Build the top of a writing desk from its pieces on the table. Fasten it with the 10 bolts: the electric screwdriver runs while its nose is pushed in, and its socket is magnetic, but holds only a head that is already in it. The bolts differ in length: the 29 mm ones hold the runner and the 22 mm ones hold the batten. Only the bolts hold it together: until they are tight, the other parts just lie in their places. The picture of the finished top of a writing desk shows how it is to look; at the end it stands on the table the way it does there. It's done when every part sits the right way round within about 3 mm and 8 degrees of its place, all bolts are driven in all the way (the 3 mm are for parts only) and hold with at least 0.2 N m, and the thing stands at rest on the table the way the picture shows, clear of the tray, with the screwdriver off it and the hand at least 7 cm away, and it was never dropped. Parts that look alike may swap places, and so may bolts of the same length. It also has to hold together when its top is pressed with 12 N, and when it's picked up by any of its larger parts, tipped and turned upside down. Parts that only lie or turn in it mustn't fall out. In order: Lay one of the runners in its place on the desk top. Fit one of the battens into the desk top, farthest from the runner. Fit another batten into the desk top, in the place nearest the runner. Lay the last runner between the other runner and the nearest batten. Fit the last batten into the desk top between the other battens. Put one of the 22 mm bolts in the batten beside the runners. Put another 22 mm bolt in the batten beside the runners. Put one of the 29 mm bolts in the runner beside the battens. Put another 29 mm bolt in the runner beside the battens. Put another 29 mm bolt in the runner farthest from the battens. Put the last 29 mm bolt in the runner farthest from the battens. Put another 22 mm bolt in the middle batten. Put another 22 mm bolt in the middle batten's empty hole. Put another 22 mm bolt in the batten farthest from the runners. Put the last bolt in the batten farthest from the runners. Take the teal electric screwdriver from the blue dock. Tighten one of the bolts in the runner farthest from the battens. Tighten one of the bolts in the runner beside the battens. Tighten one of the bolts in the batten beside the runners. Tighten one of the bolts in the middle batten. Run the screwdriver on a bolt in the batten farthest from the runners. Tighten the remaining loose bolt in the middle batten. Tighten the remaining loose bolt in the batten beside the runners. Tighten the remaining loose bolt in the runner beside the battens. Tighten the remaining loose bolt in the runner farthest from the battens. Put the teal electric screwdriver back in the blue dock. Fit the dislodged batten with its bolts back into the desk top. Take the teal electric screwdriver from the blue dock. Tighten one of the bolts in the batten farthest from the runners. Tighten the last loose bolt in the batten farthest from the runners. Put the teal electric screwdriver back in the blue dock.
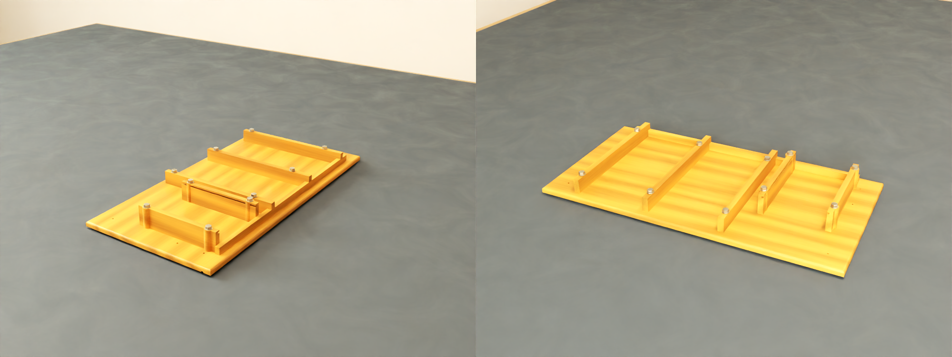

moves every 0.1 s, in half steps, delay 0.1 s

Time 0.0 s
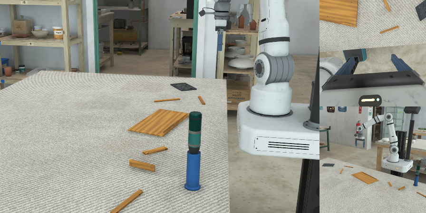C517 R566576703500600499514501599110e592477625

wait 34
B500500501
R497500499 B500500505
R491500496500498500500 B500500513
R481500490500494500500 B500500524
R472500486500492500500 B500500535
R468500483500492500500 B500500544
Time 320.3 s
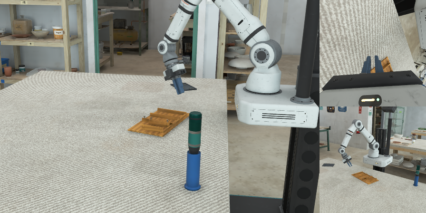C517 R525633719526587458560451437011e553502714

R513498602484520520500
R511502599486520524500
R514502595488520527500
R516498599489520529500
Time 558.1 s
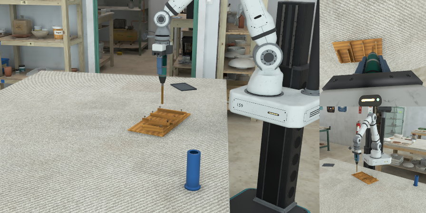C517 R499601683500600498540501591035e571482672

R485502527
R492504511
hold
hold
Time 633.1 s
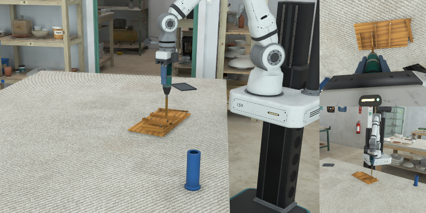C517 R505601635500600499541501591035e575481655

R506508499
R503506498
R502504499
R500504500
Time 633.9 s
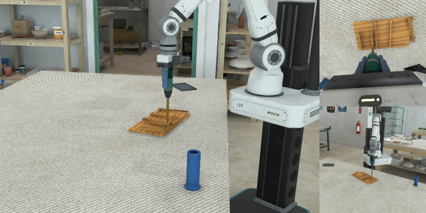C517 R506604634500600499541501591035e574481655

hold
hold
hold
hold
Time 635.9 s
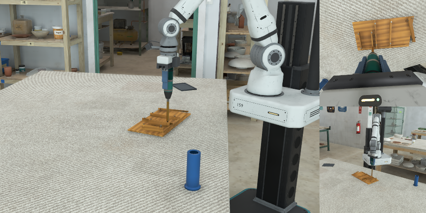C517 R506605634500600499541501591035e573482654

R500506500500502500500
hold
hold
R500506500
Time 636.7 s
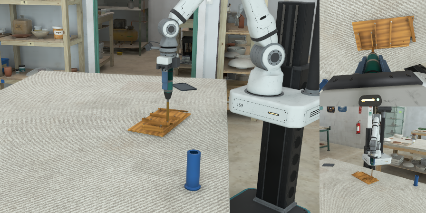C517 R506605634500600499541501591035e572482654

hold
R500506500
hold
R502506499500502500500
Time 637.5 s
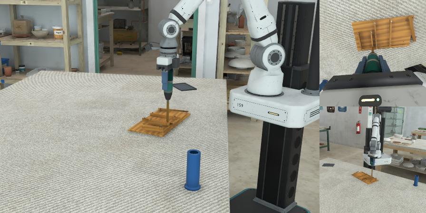C517 R506606634500600499542500591035e572482654

hold
hold
hold
R502508499500502500500
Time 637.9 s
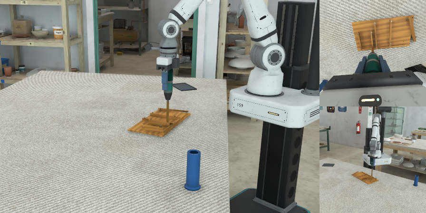C517 R506606634500600499542500591035e572482654

hold
hold
hold
hold
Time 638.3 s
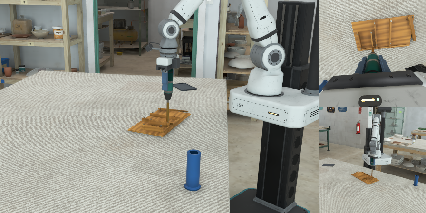C517 R506606634500600500543500590035e572482654

hold
hold
R500508500
R500508500500502500500
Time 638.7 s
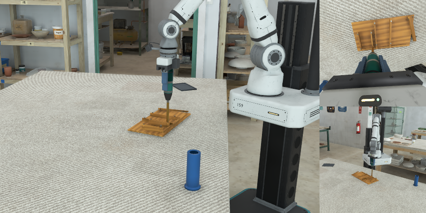C517 R506606634500600500543500590035e572482654

hold
hold
hold
hold
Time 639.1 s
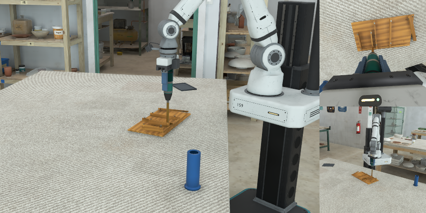C517 R506607634500600500543500590035e571482654

hold
R500508500
hold
hold
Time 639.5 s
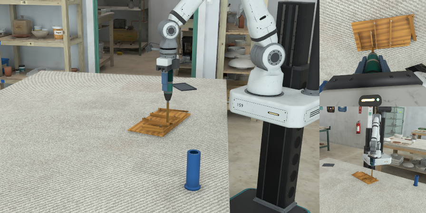C517 R506607634500600500543500590035e571482654

hold
hold
R500508500500502500500
hold
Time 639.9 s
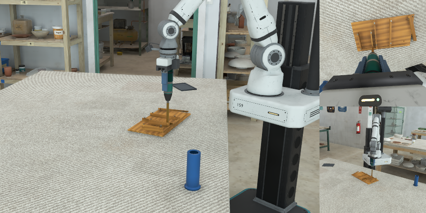C517 R506607634500600500544500590035e571482654

hold
hold
R500498500500500500500
hold
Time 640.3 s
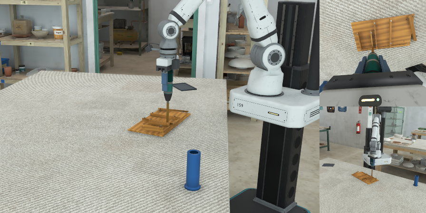C517 R506607634500600500544500590035e571482654

R500502500
hold
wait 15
R502502499
R502500499
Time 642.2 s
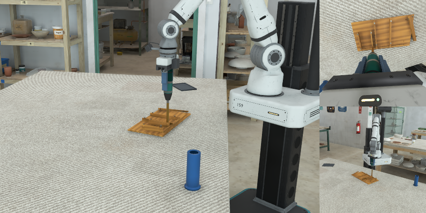C517 R506606634501600500543500590035e572482654

R502498499500492500500
R500496500500488500500
R500494500
R500492500
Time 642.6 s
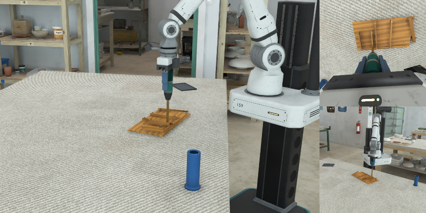C517 R506606634500600500539500592035e572482654

R500488500
R501488502
R501492502
R500496500
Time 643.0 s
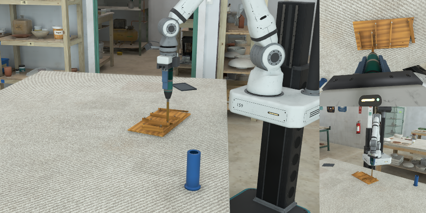C517 R506604634500600500539500592035e573481654

hold
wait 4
R499494498
R497488495
R490482483500502500500
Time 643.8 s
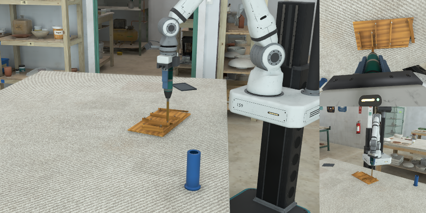C517 R506604634500600500539500592035e573481654

R475480463498504501500
R466482448
R465488441500502500500
R475492450
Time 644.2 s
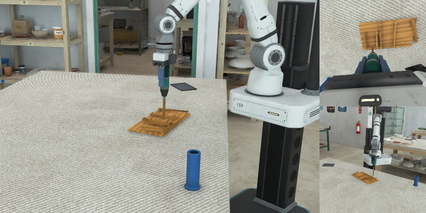C517 R500600625500600499540501592035e570483650

R484496468
R494498485
hold
hold
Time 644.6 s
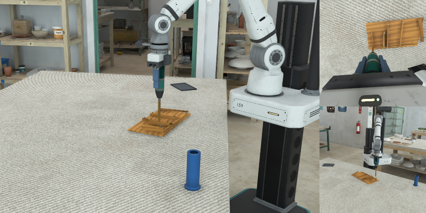C517 R497600619500600500541500591035e568485648

hold
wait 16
R504500500
R508504498
R510508497
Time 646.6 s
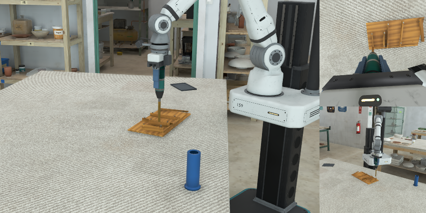C517 R498600619500600499541501591035e568485648

R508508498
R504506500
R503504501
R500504500
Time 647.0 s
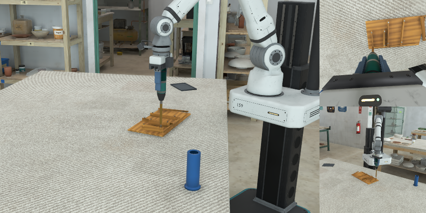C517 R499603619500600499541501591035e568485648

R500504500
hold
R501500502
hold
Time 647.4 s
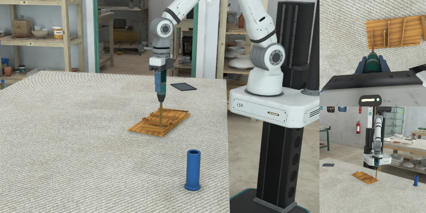C517 R499604619500600499541501591035e567485648

R500500500
hold
R499498498
hold
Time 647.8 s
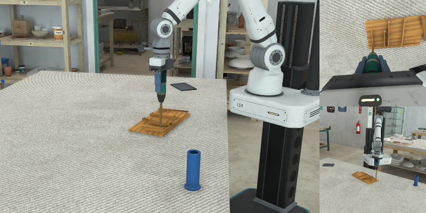C517 R499604619500600499541501591035e567485647

hold
hold
hold
hold
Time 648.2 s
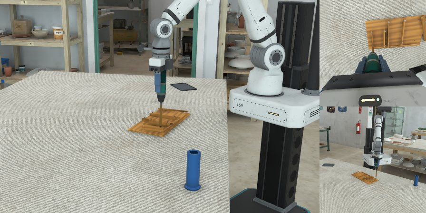C517 R499604619500600500541500591035e567485647

R500496500498500501500
hold
hold
R500498500
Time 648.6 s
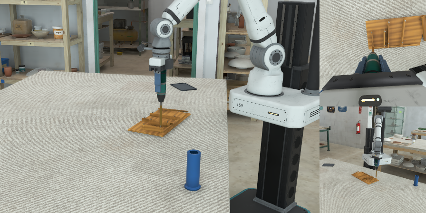C517 R499604619500600499541501591035e567485648

hold
hold
hold
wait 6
R500502500
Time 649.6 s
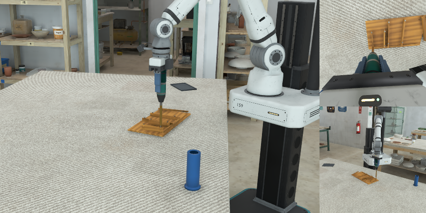C517 R499604619500600499541501591035e567485648

R500506500
R501508502
R500510500
R500506500
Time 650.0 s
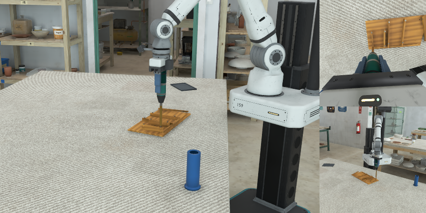C517 R499605619500600499541501591035e567485647

R500506500500502500500
hold
hold
R500506500
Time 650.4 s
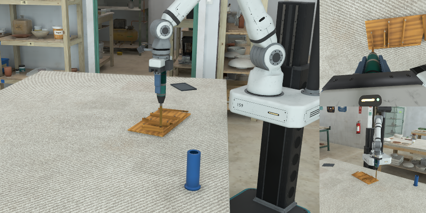C517 R499605619500600499542501591035e566485647

R500508500
hold
hold
hold
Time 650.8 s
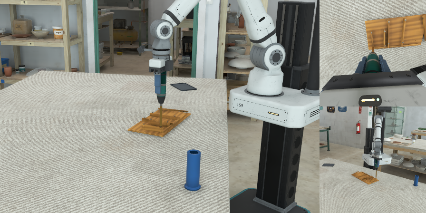C517 R499605619500600499542501591035e566486647

hold
R500508500
hold
hold
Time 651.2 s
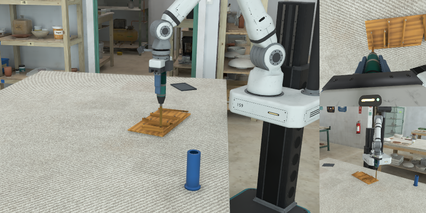C517 R499606619500600499542501591035e566486647

R500506500500502500500
hold
R502508499
hold
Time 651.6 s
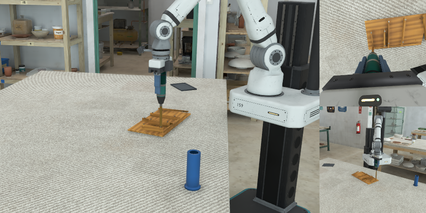C517 R499606619500600499542501591035e566486647

hold
hold
R500508500
R500508500498502501500
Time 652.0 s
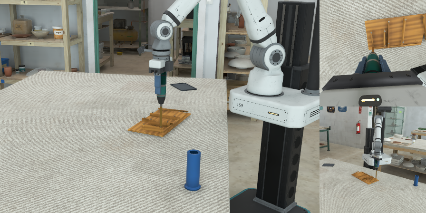C517 R499606619500600499542501591035e566486647

hold
hold
hold
R500508500
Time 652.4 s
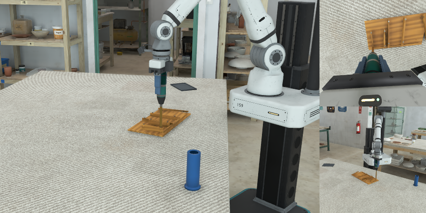C517 R499606619500600499543501590035e566486647

hold
hold
hold
hold
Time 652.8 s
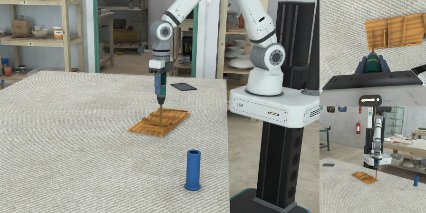C517 R499606619500600499543501590035e566486647

R500508500
R499508498500502500500
hold
hold
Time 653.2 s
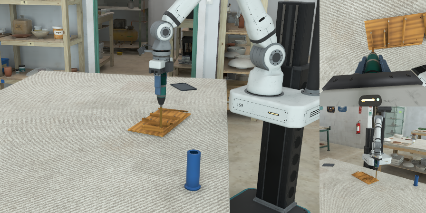C517 R499606619500600499544501590035e566486647

hold
hold
hold
hold
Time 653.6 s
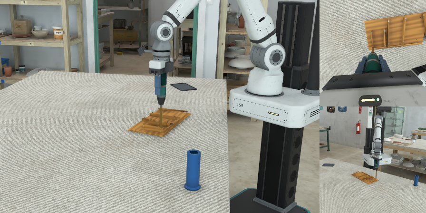C517 R499606619499600499544501590035e566486647

R500508500
R500508500
hold
R500508500500502500500
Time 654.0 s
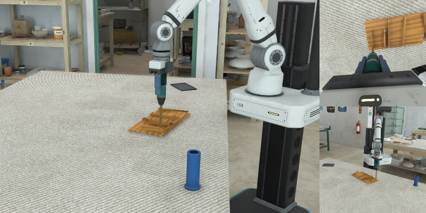C517 R499607619500600499544501590035e566486647

hold
hold
hold
hold
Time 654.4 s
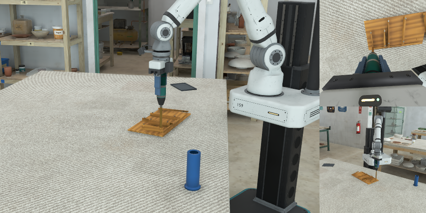C517 R499607619500600499545501589035e566486647

R500508500
hold
hold
hold
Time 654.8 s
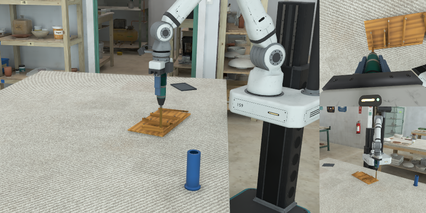C517 R499607619500600499544501590035e565486647

R500498500
hold
hold
hold
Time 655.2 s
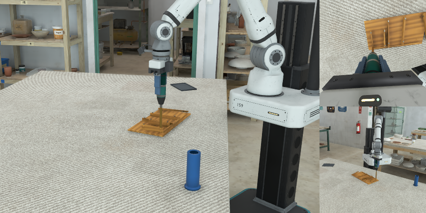C517 R499606619500600499545501590035e566486647

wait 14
R500502500500498500500
R500500500500492500500
R500498500498488501500
R500496500498490501500
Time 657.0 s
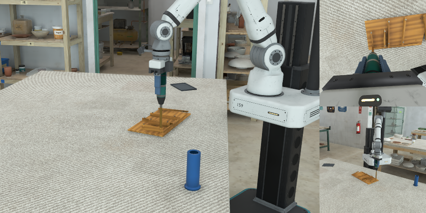C517 R499606619500600499540501592035e566486647

R500494500
R499490498
R499486498500500500500
hold
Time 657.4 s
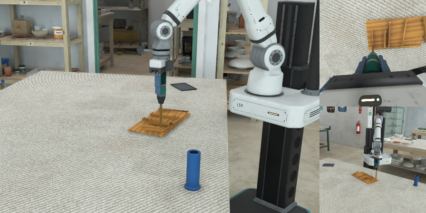C517 R499605619500600499538501592035e567485648

hold
hold
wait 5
R500490500
R500482500
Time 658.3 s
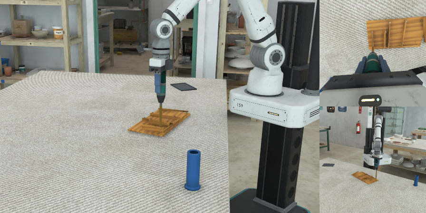C517 R499604619500600499538501592035e567485648

R502470492
R506460478
R511460453
R516464430
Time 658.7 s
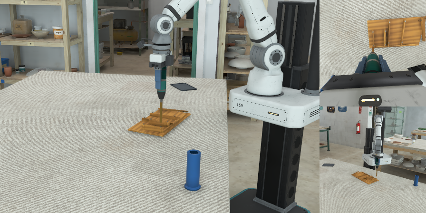C517 R499599617500600499539501592035e570484648

R519472410
R522474399
R524478395
R527478396500502500500
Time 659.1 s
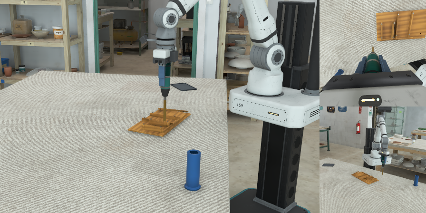C517 R504592596500600499538501592035e572485640

R528478398
R529478399
R526478399
R524476400
